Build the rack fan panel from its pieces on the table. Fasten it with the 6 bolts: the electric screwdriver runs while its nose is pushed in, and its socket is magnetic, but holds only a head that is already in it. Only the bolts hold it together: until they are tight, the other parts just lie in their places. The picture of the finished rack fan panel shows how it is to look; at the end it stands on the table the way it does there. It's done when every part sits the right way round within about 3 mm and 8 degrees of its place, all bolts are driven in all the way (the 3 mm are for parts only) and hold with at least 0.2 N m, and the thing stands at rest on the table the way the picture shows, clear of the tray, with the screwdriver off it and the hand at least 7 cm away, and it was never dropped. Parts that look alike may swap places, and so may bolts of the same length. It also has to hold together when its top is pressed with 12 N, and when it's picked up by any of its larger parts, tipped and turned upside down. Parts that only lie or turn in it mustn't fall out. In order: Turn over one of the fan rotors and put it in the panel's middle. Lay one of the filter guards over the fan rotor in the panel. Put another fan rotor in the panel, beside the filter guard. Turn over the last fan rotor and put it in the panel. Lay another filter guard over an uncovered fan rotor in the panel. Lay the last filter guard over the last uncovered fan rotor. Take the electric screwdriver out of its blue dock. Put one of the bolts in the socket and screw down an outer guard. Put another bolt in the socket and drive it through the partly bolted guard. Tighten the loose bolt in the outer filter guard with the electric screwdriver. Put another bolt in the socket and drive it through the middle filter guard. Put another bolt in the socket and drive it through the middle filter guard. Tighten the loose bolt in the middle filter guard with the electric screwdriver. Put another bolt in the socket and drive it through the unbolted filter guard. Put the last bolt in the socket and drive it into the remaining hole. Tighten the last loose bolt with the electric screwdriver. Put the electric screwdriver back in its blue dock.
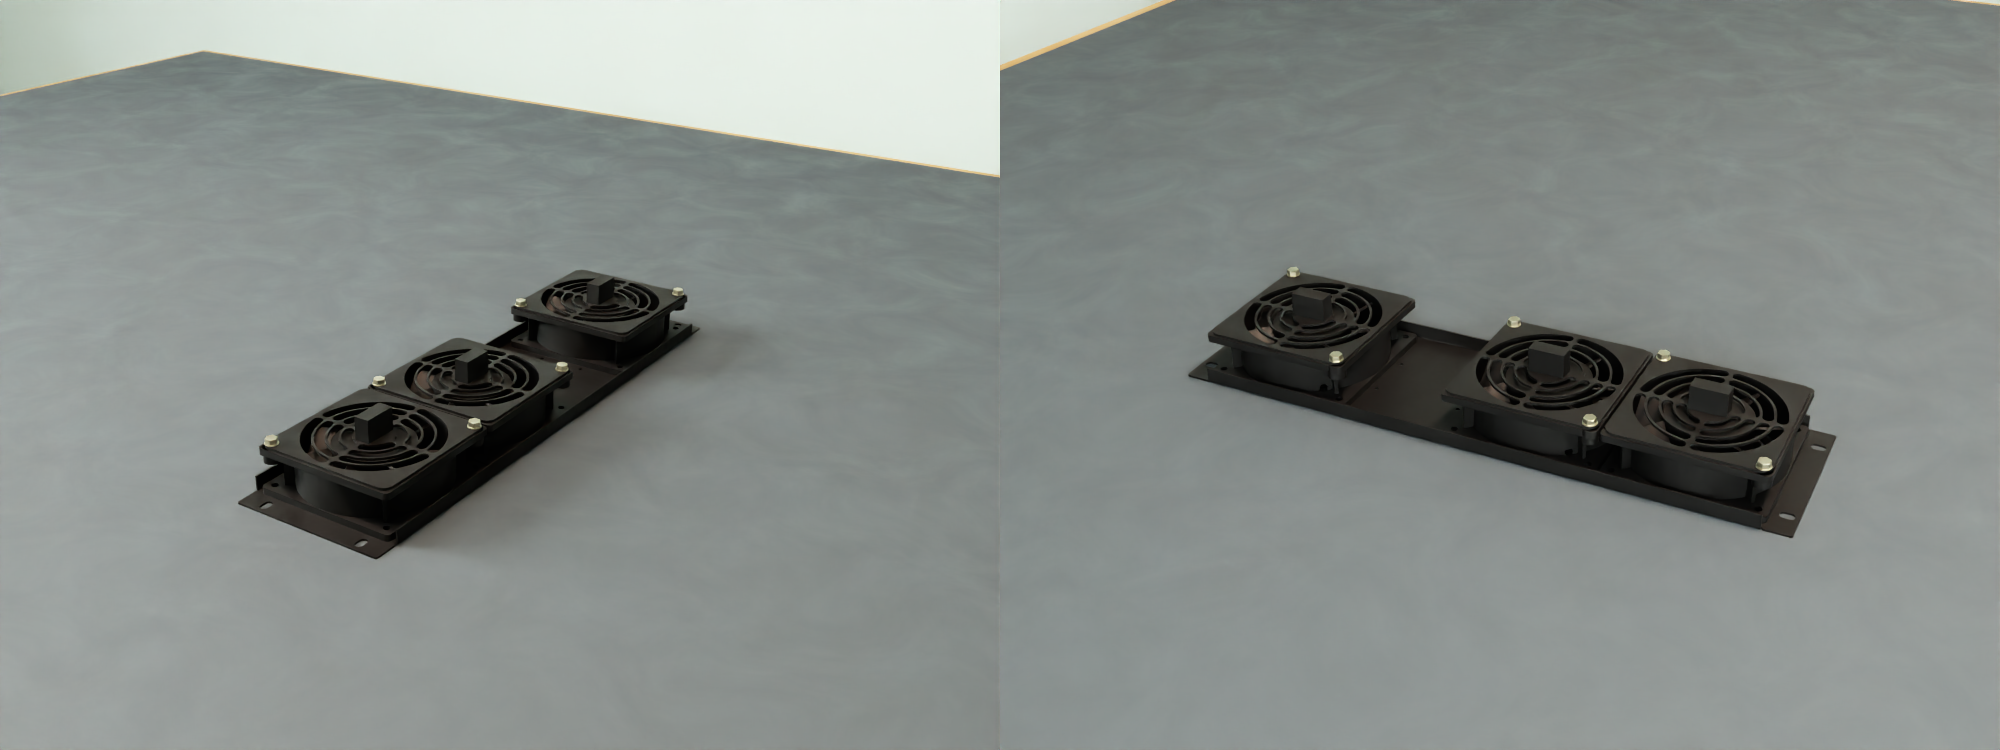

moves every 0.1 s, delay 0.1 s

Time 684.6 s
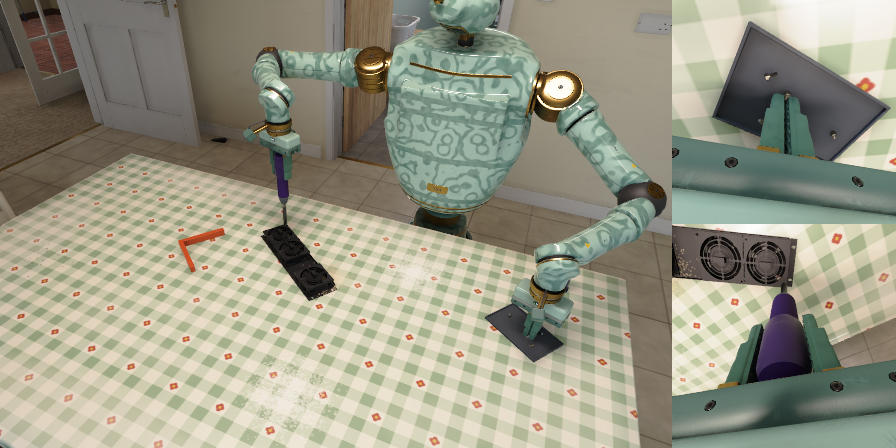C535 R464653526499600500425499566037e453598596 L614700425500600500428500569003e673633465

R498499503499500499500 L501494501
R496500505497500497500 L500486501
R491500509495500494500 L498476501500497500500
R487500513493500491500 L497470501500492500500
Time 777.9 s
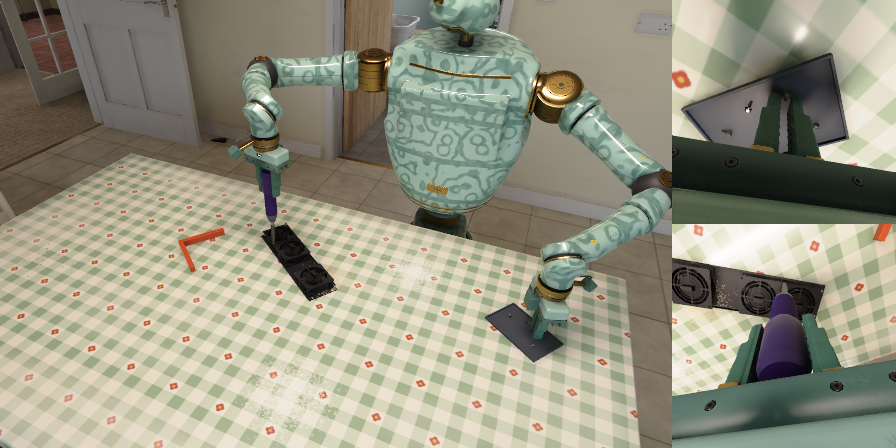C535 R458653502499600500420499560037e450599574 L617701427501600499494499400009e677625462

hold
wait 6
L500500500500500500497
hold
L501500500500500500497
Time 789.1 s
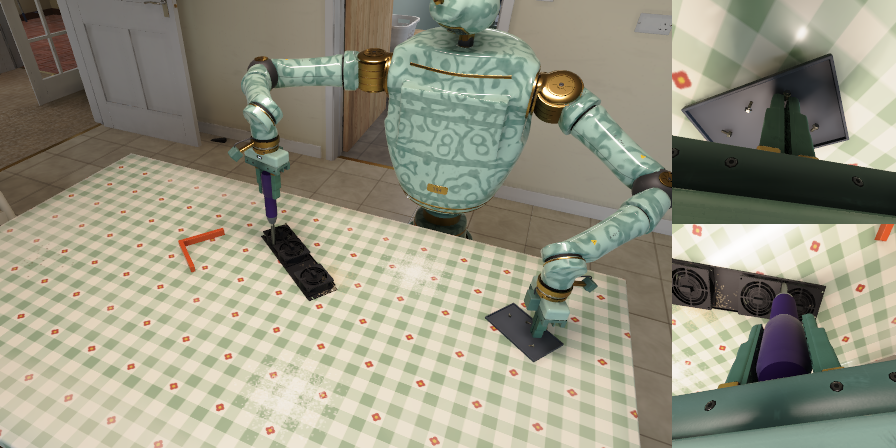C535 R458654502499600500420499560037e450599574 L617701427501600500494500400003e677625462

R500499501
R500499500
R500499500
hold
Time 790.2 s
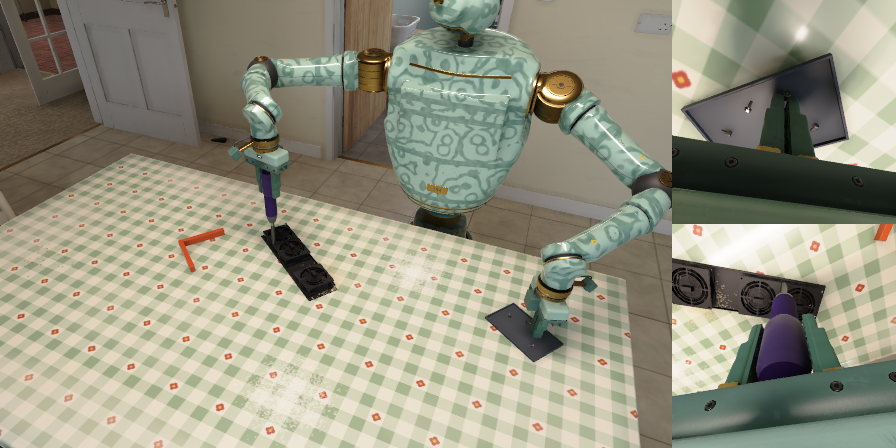C535 R458654502499600500420499560037e450599574 L617701427501600500494500400003e677625462

hold
hold
hold
hold
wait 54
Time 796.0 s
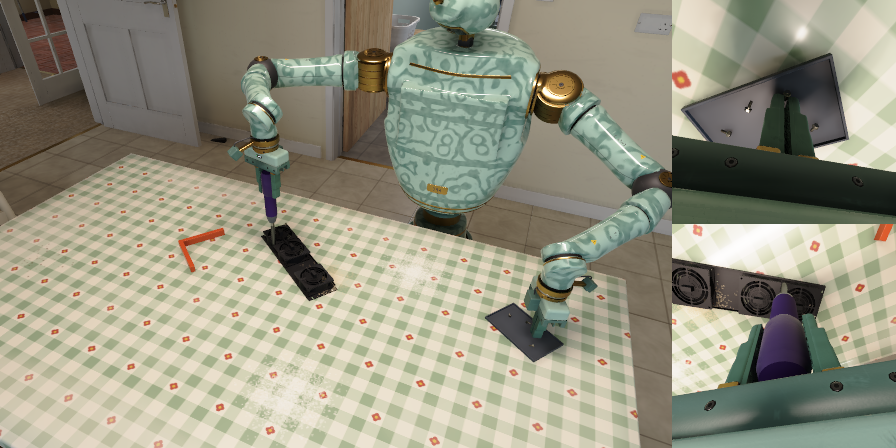C535 R458654502499600500420499560037e450599574 L617701427501600500494500400003e677625462

hold
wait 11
R502499499501500502500
R505499497502500504500
R509500493505500506500
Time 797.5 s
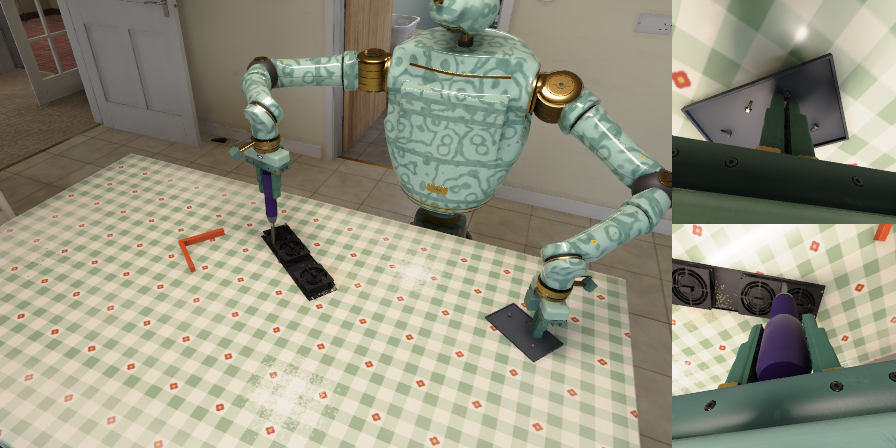C535 R459654501495600502420495560037e450599572 L617701427501600500494500400003e677625462

R513500489507500509500
R517502487509500511500
R519503486509500512500
R520504486508500512500
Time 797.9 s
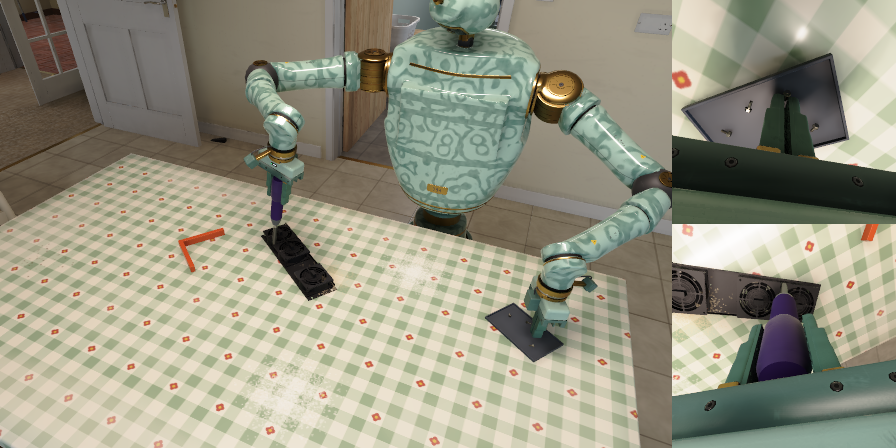C535 R465655496480597516423474558037e452597555 L617701427501600500494500400003e677625462

R520505486508500512500
R519506486508499511500
R517507487507499510500
R513505491504500508500
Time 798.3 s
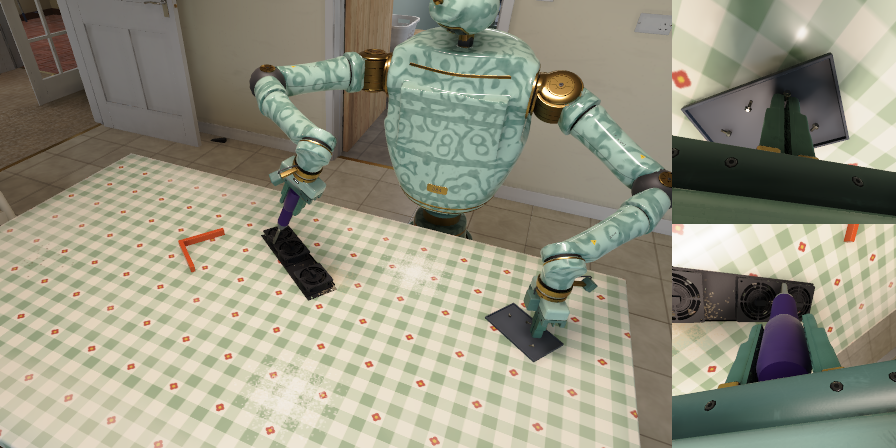C535 R473658491462588529429453553037e460594536 L617701427501600500494500400003e677625462

R508503494502500505500
R505499497501499502500
R503495498
R503487499500500500500
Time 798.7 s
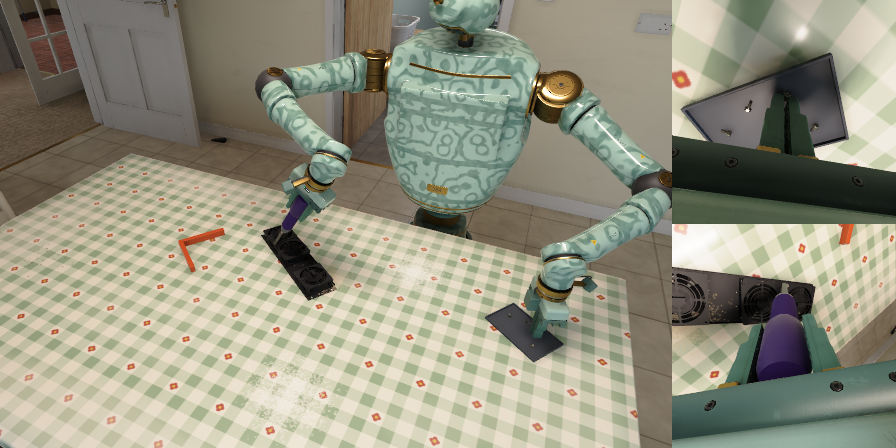C535 R476658489458586530432448551037e463593531 L617701427501600500494500400003e677625462

R502480500
R498478509497502497500
R494480522494503493500
R490484533492504490500e476501550
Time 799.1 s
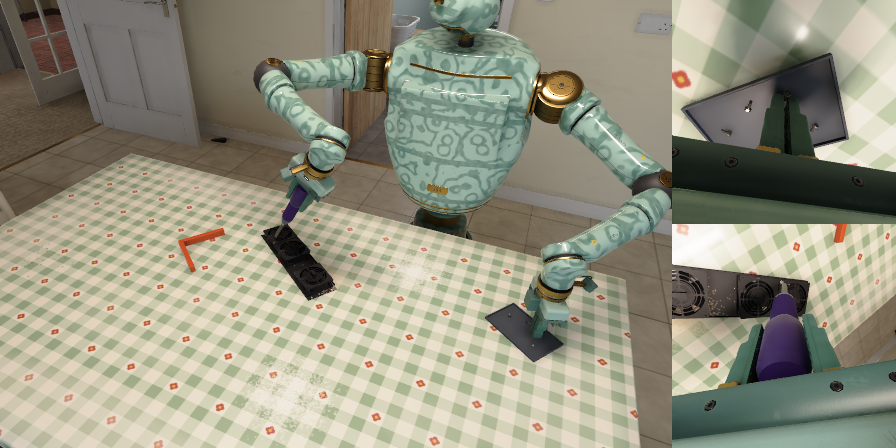C535 R475650493463589527430455555037e459588539 L617701427501600500494500400003e677625462

R488489538491505489500
R487493539490505489500
R487494540490505488500
R487492540490506488500
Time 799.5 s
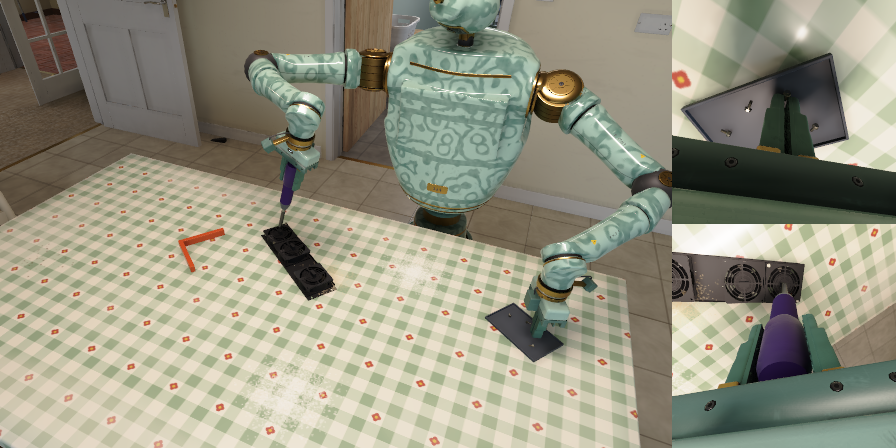C535 R469647509481597514428477566037e450592567 L617701427501600500494500400003e677625463

R487492539490506489500
R489497535491504490500
R491503529493503491500
R494509517496502495500
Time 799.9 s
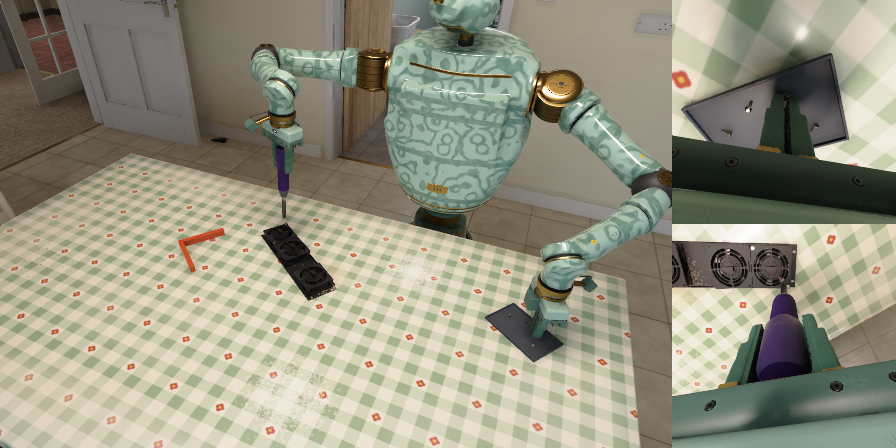C535 R464646524498600501431498572037e452595594 L617701427501600500494500400003e677625463

R498513507
R500511501500501500500
R501506500
R500502500
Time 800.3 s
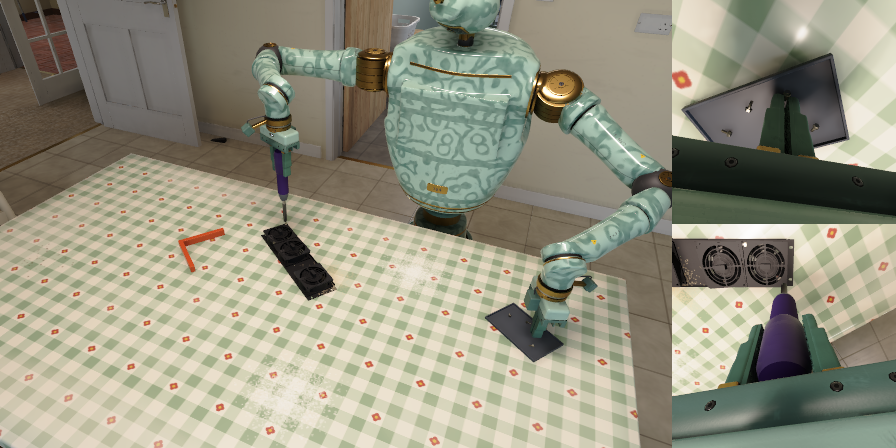C535 R464652526499600500432500573037e453596597 L617701427501600500494500400003e677625463

hold
hold
hold
hold
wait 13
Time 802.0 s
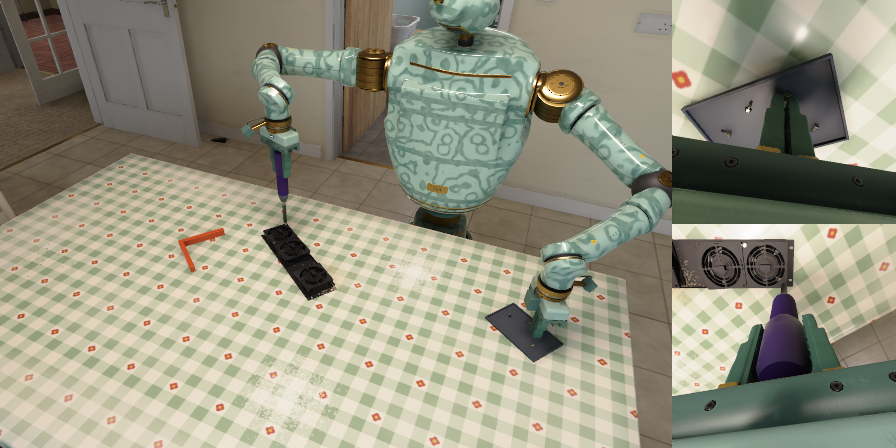C535 R463652526499600500432500573037e453596597 L617701427501600500494500400003e677625463

hold
hold
hold
hold
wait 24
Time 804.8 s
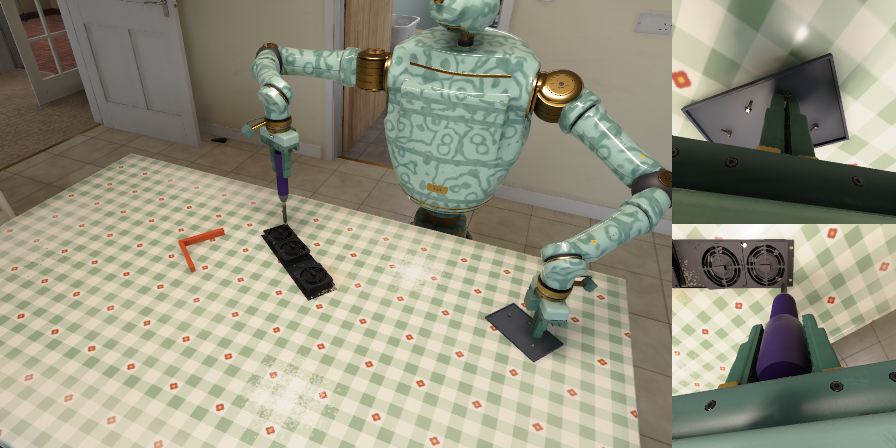C535 R463652526499600500432500573037e453596597 L617701427501600500494500400003e677625463

hold
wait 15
R502499502
hold
R501499502
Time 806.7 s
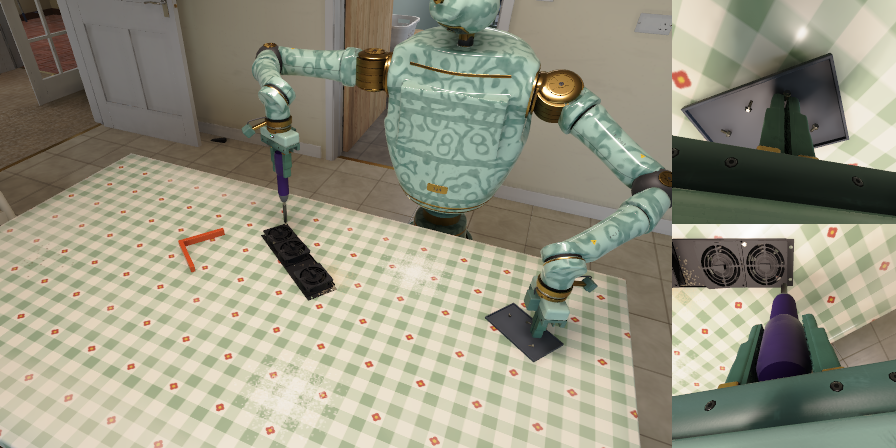C535 R464652526499600500432500573037e453596597 L617701427501600500494500400003e677625463

hold
R501500500
hold
R500500500
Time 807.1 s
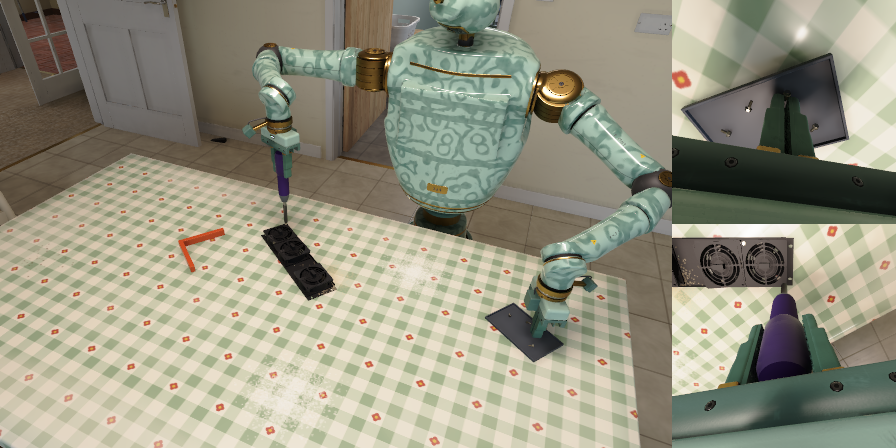C535 R464652526499600500432500573037e453596597 L617701427501600500494500400003e677625463

R500500501
hold
R501499501
R500499500
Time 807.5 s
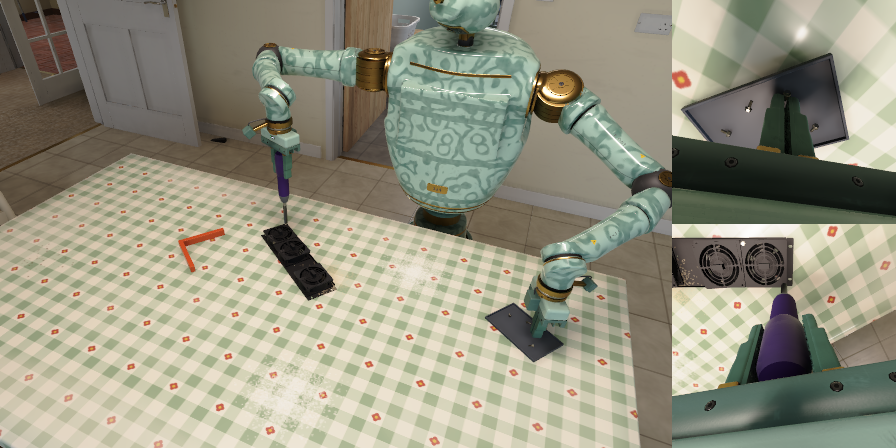C535 R464653526499600500432500573037e453596597 L617701427501600500494500400003e677625463

R499499499
R500499499
R502499500
R501499502
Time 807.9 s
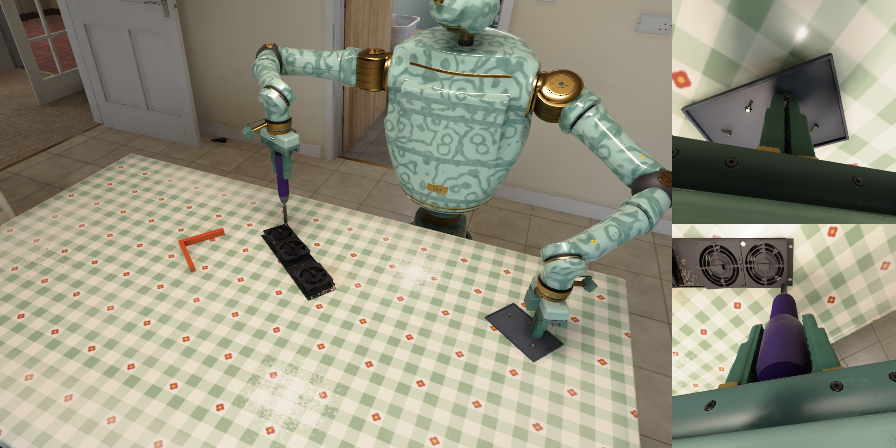C535 R464653526499600500432499573037e453596597 L617701427501600500494500400003e677625463

R499499502
R499498500
R501498498
R501498499
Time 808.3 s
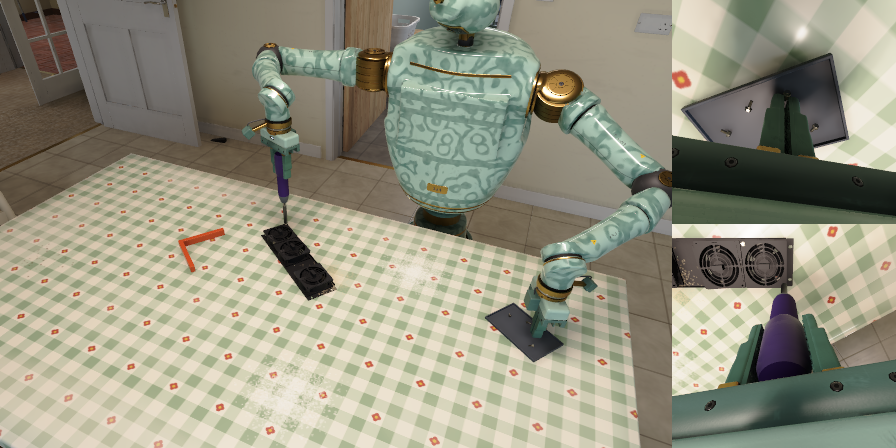C535 R464653526499600500432499573037e453596597 L617701427501600500494500400003e677625463

R501499501
hold
hold
hold
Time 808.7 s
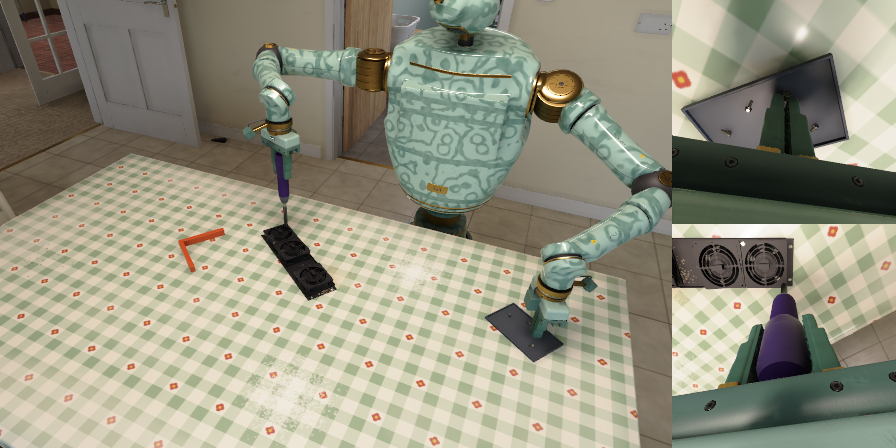C535 R464653526499600500432500573037e453596597 L617701427501600500494500400003e677625463

hold
hold
hold
hold
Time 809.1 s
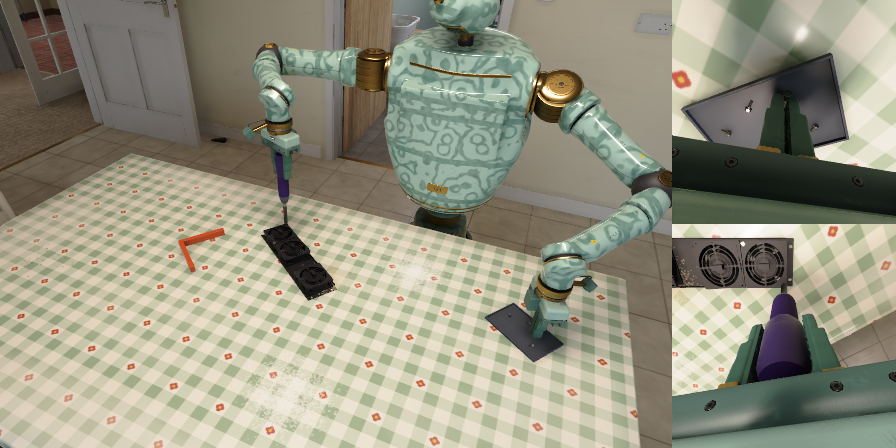C535 R464653526499600500432500573037e453596597 L617701427501600500494500400003e677625463

hold
hold
hold
hold
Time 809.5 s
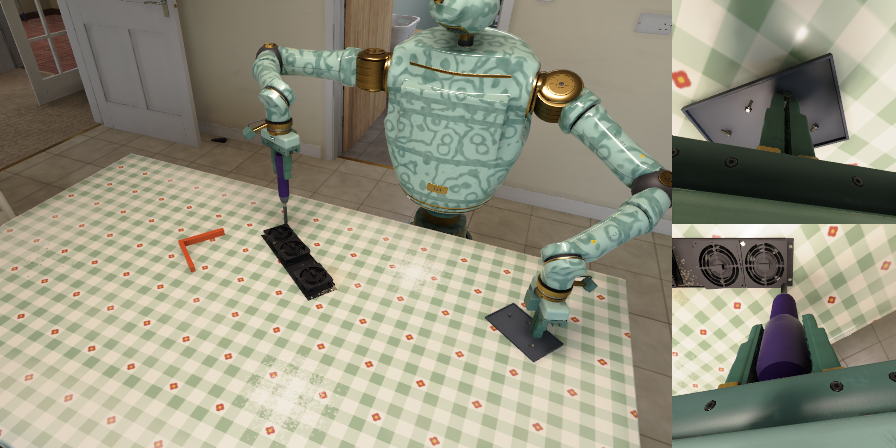C535 R464653526499600500432500573037e453596597 L617701427501600500494500400003e677625463

hold
hold
hold
hold
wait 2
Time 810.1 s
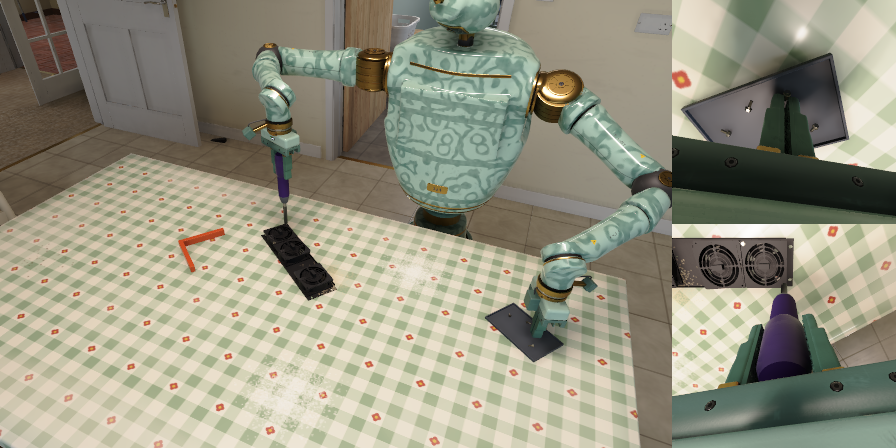C535 R464653526499600500432500573037e453596597 L617701427501600500494500400003e677625463

hold
hold
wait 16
R500498500
R500500500
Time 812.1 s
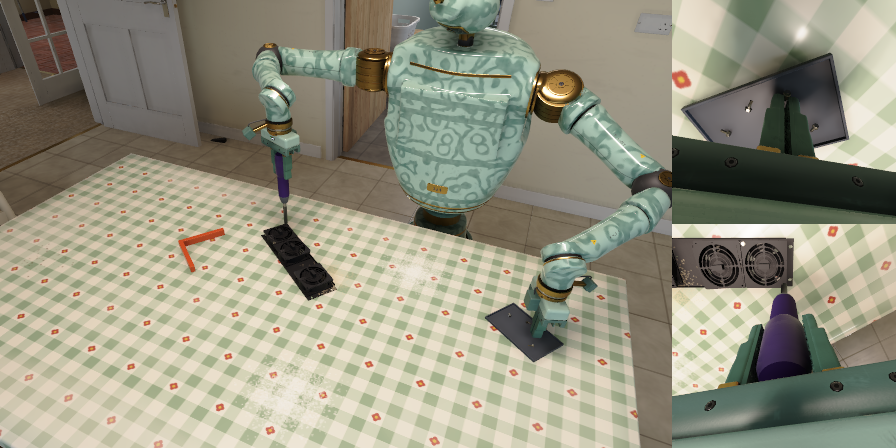C535 R464653526499600500432500573037e453596597 L617701427501600500494500400003e677625463

R500501501
R500503501
hold
R500502500
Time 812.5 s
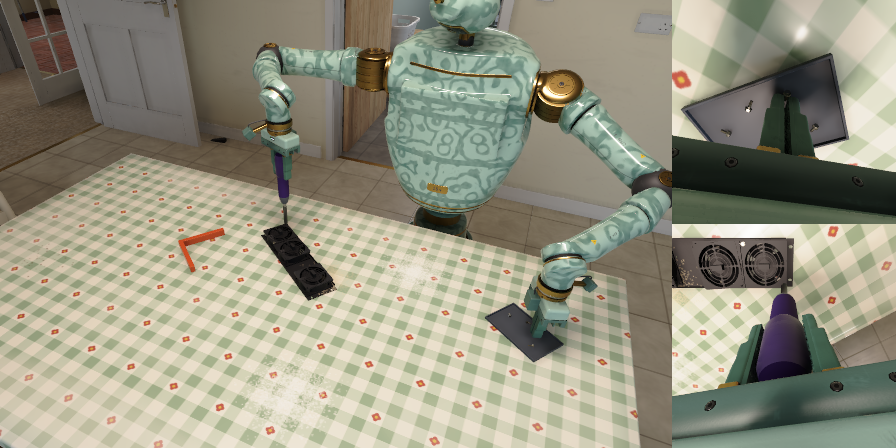C535 R464654526499600500432500573037e453596597 L617701427501600500494500400003e677625463

hold
hold
hold
R500502500
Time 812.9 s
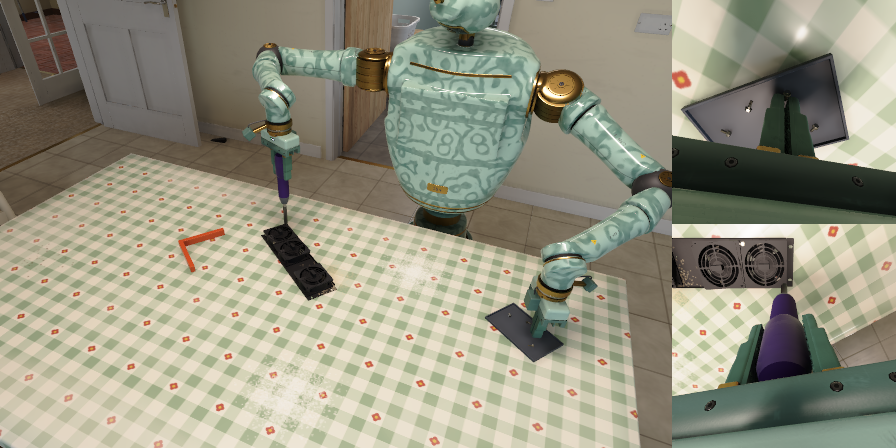C535 R464654526499600500432500573037e453596597 L617701427501600500494500400003e677625463

hold
R500502501
R500502501
hold
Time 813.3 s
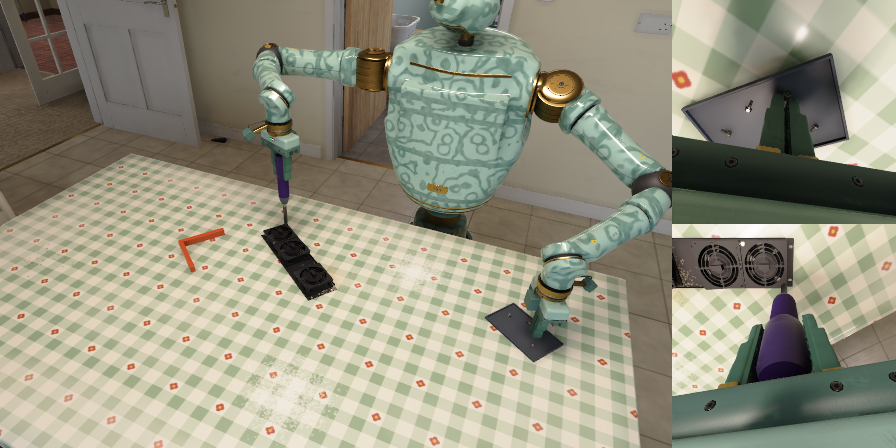C535 R464654526499600500432500573037e453596597 L617701427501600500494500400003e677625463

hold
hold
hold
R500502500
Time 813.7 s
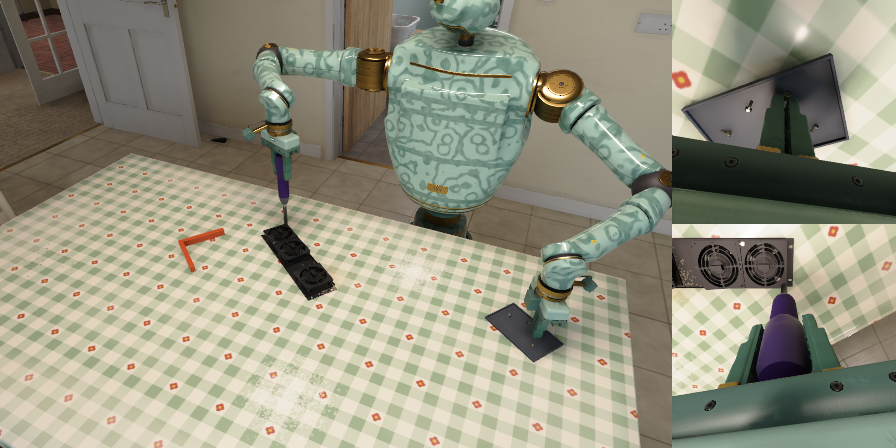C535 R464654526499600500432500573037e453596597 L617701427501600500494500400003e677625463

hold
hold
R500502501
hold
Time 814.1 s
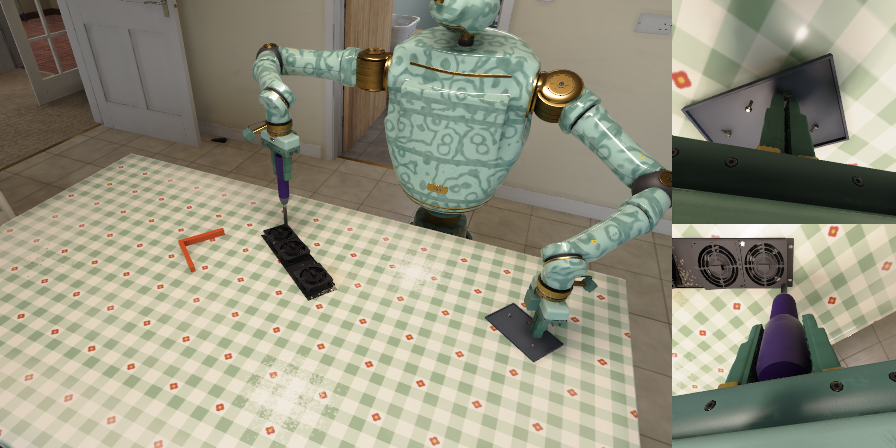C535 R464654526499600500432500573037e453596597 L617701427501600500494500400003e677625463

hold
hold
hold
hold
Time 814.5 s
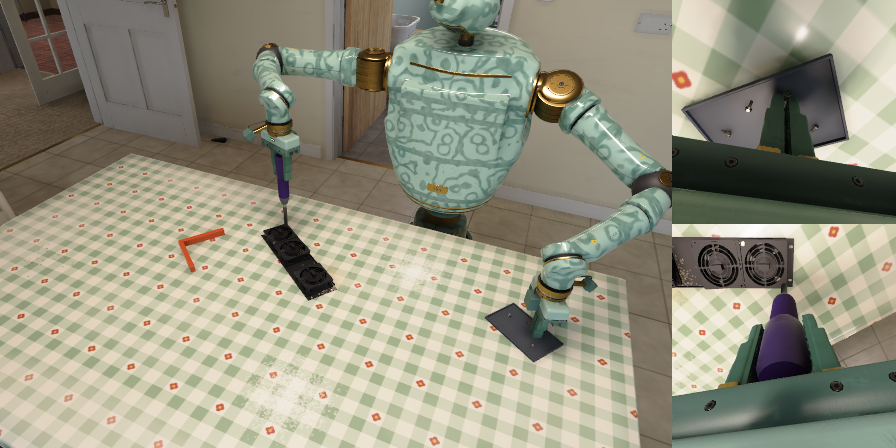C535 R464654526499600500432500573037e453596597 L617701427501600500494500400003e677625463

hold
hold
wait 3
R500500500
R500499500
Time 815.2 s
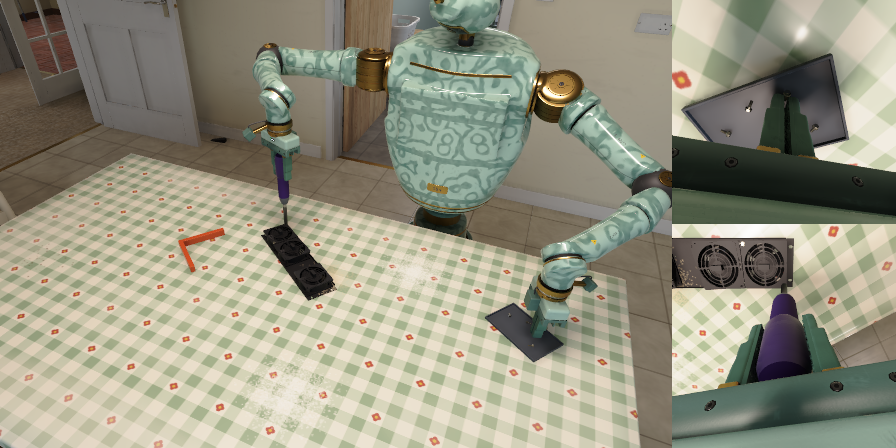C535 R464654526499600500432500573037e453596597 L617701427501600500494500400003e677625463

R500498501
hold
R501498500
R501498500
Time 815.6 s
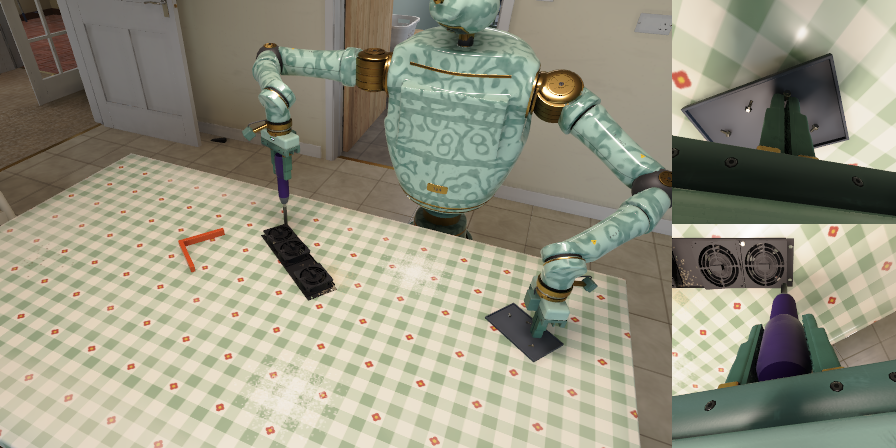C535 R464654526499600500432500573037e453596597 L617701427501600500494500400003e677625463

hold
hold
hold
hold
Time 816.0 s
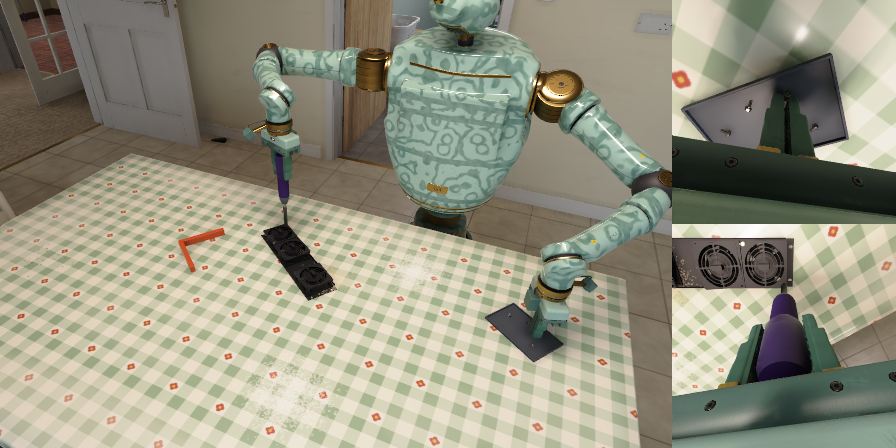C535 R464654526499600500432500573037e453596597 L617701427501600500494500400003e677625463

hold
hold
hold
hold
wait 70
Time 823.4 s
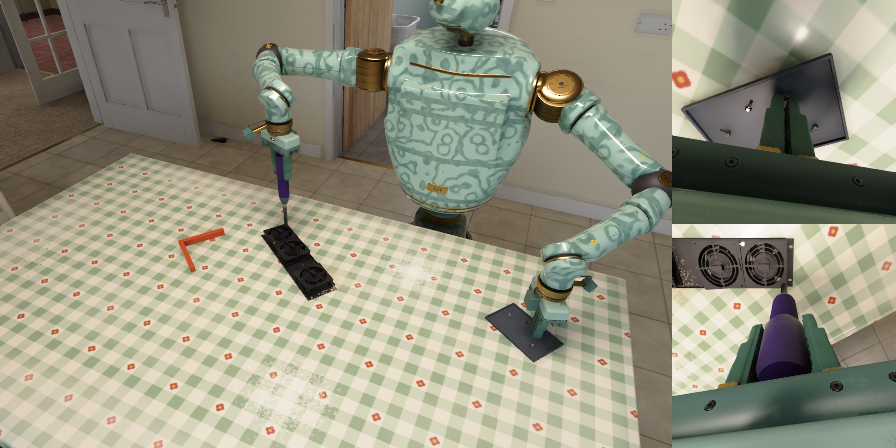C535 R464654526499600500432500573037e453596597 L617701427501600500494500400003e677625463

hold
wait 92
R499498501499500499500 L500500500500500500490
R498499503498500498500
R495499507496500496500
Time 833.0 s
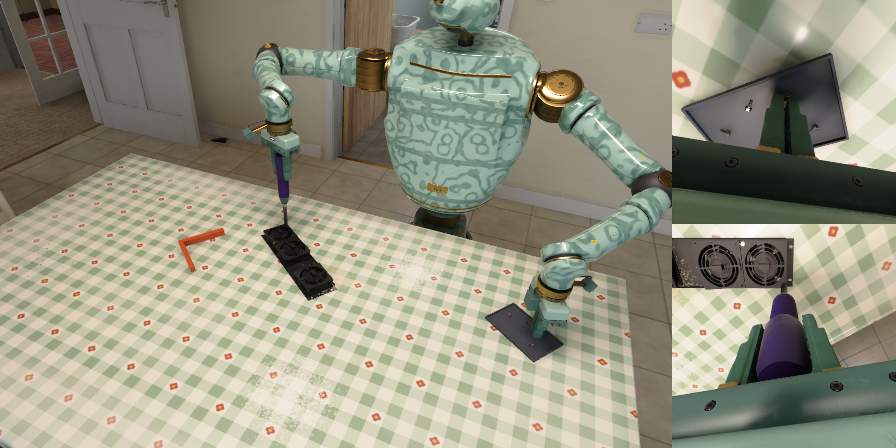C535 R463654527500600499432501573037e454596599 L617701427501600500494500400002e676625462

R490500512493500493500
R487501516491500490500
R485502518490500489500
R485504518490500490500e517504530 L501497500
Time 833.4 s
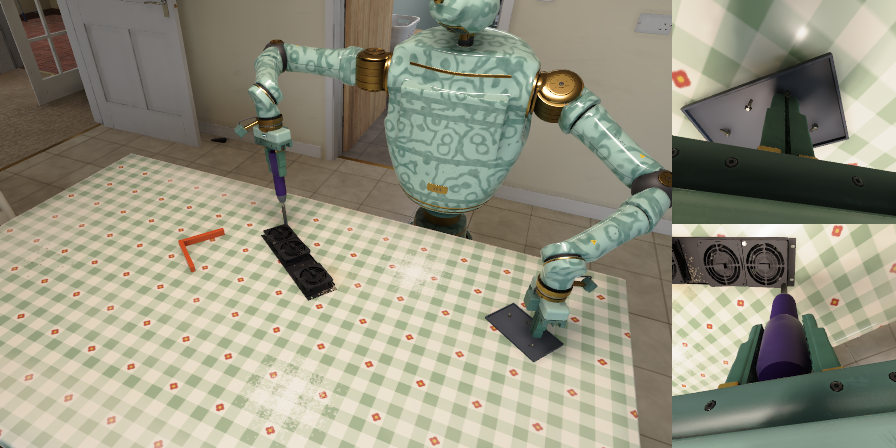C535 R459655532512598486433519572037e460596613 L617701427501600500494500400002e676625462

R485505518490500490500 L501491500
R485506518490500490500 L499482501500498500500
R486507517491500491500 L496471502500495500500
R488506514493501493500 L491473505501489500500
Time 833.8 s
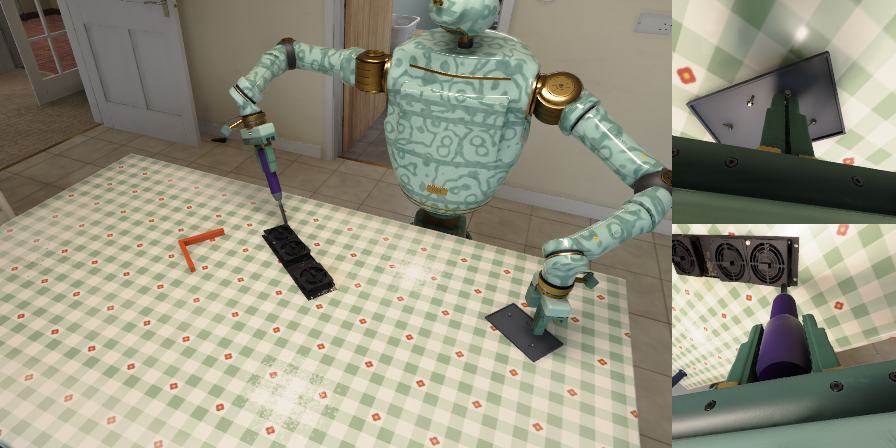C535 R451658540530590467439544566037e466598622 L616693428501600499497499400002e678622462

R492504510495500496500 L484486507503481500500
R495501505497500498500 L479497508503475500500
R497496503499500499500 L477500509503473500500
R498489503 L476499510504472501500
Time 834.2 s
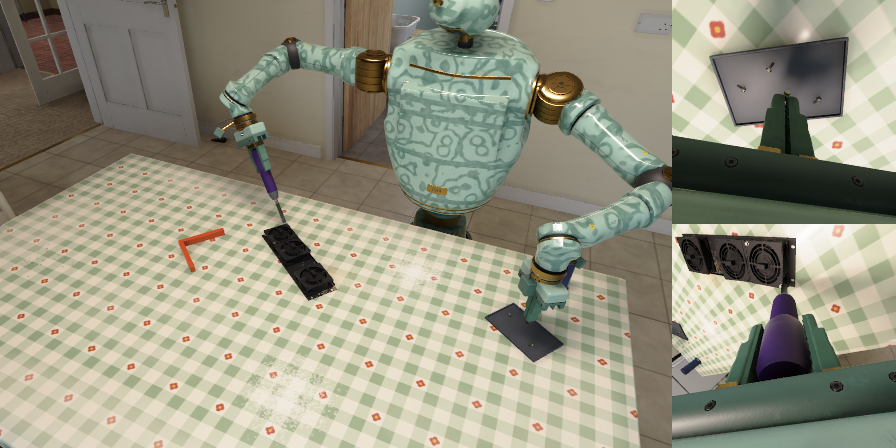C535 R448659543534587463441550563037e467598624 L608690431501600503531503405002e673622459

R500479501499500500500e502502503 L475499511504471501500
R508475494498497500500 L476500511505472500500
R521479481497492501500 L476499511506472500500
R532486470497488502500 L477500511507472501500
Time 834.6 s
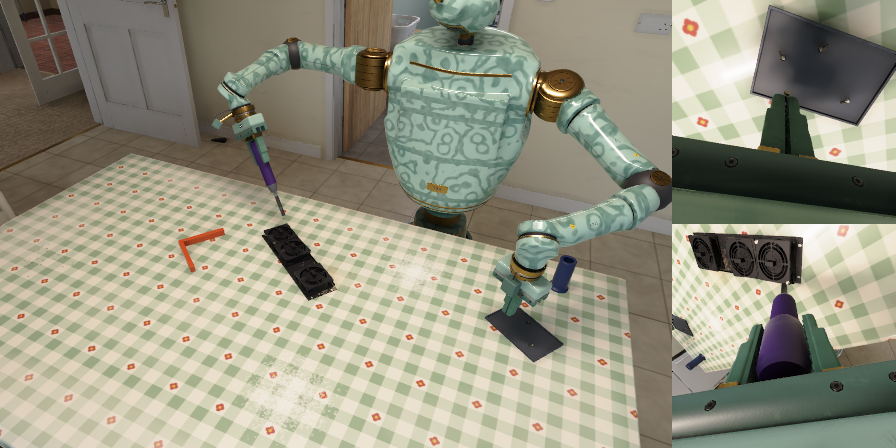C535 R452651540535586463437551559037e467598623 L596689435498599510568509427002e665623456

R537489463496486503500 L477499511508472501500
R539492463495486503500e484501476 L477499512510472500500
R539492463495486503500 L476498512511473499500
R539492463495485502500 L476498512512474498500
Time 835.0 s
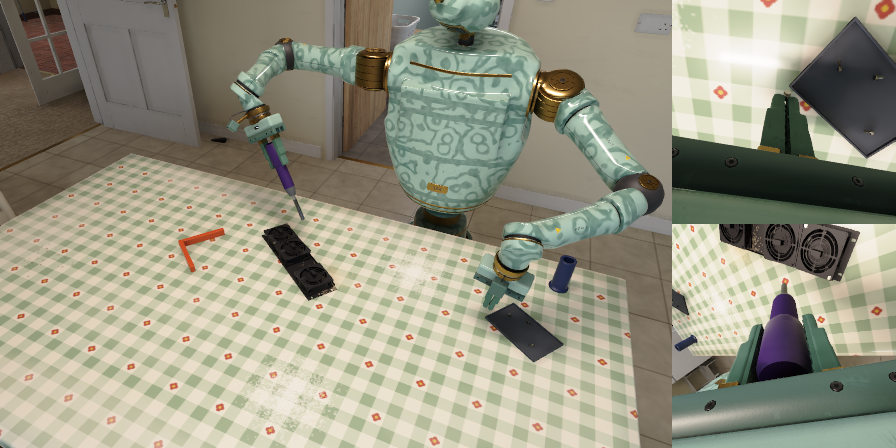C535 R469648523538586466424550541037e460598613 L586689440492597522592516463002e659624454

R538492463495485502500 L477498511512474498500
R539493463495486503500 L477499512513474498500
R539492462495486503500 L477498512514475498500
R539492463496486503500 L477498512516476497500
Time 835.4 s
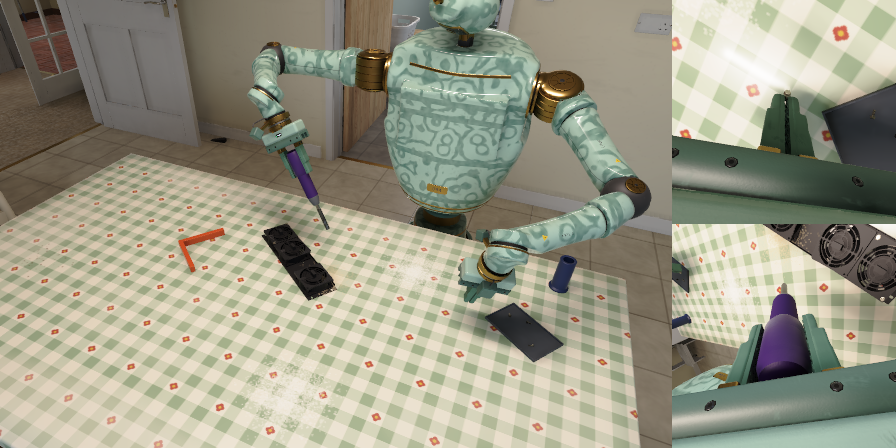C535 R485645506541586469415548520037e452596595 L575689445484592536599515505002e651625452

R538492463496486503500e490492448 L477498511517477496500
R539492463495486503500 L477498512517478495500
R538492464495486503500 L478498512518479495500
R538492464495486502500 L478497512519480495500
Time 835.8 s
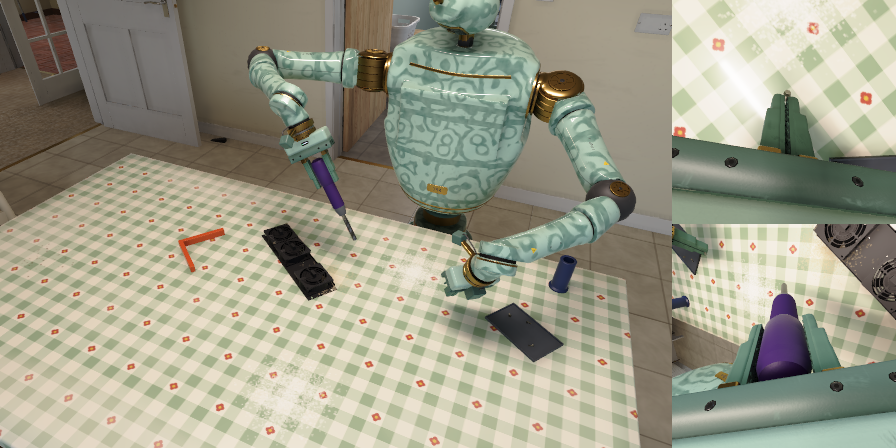C535 R500643492543586473411545502037e450593571 L566688449477583550593504536002e643627452

R538492462495486503500 L478497511519481494500
R538492462495486503500 L480497510518483494500
R538492463495486502500e516493447 L483497509515485496500
R534495467496488502500 L485496510511489497500
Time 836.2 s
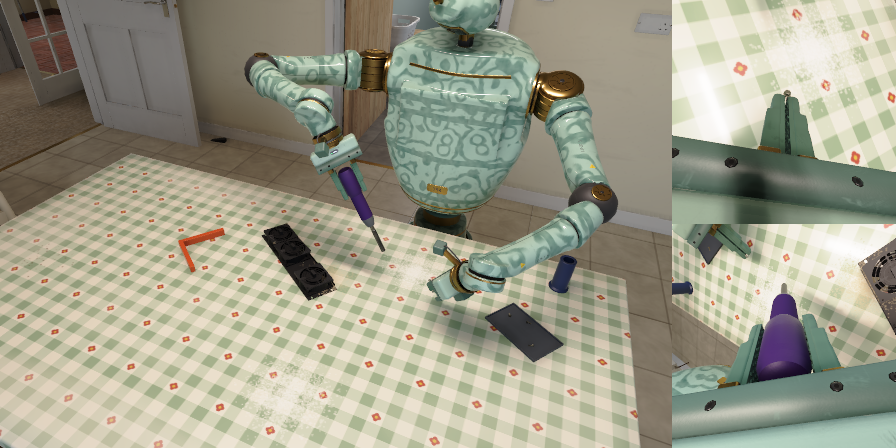C535 R517640476545587477411540480037e455590547 L557687453468570564579483558002e636629453

R528499474496491502500 L486493512507493498500
R519503483497494501500 L487492511
R511506492 L491492507501499500500
R505506497 L496494504
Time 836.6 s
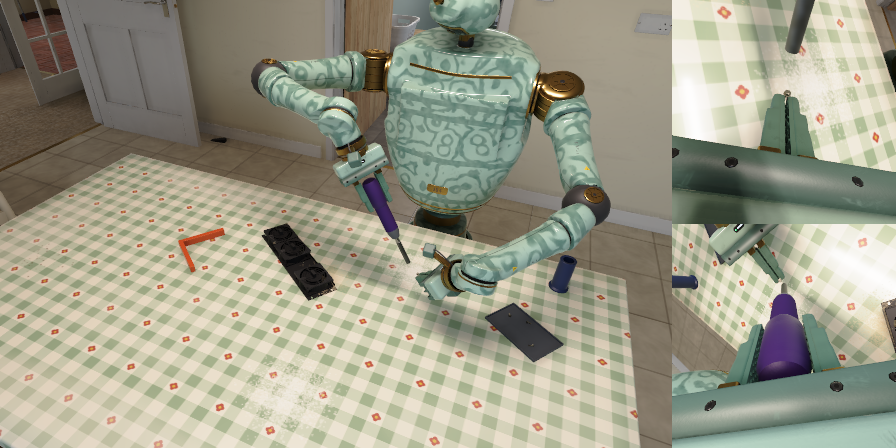C535 R528642466545587479413537467037e460591535 L551685457463565567573476564002e634629453

hold
L500498500
R500498500
hold
